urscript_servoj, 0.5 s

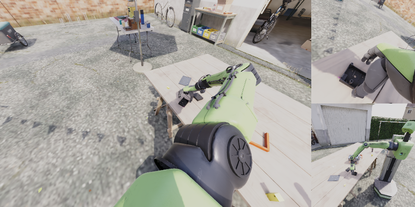R joints -54 89 57 42 88, 305 -635 51, -2 13 -99, 99 11 -1, 78, tips 15 0 125, 23 93 126, 7 93 125, -10 41 66. Torso joints 671. Base. Head -48 50. Camera 102 -58 662, 43 -48 -77, -74 -67 0
servoj([-0.9454, 1.5474, 0.9997, 0.7379, 1.5393])
rq_move(47)
set_thumb([0.015, 0.000, 0.125])
set_index([0.023, 0.093, 0.126])
set_middle([0.007, 0.093, 0.125])
set_ring([-0.010, 0.041, 0.066])
set_torso([0.671])
set_base([0.000, 0.000, 0.0000])
set_head([-0.8376, 0.8711])

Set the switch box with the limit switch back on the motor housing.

servoj([-0.9489, 1.5388, 1.0405, 0.6765, 1.5236])
set_index([0.023, 0.094, 0.126])
set_base([0.000, 0.000, 0.0005])
set_head([-0.8361, 0.8719])
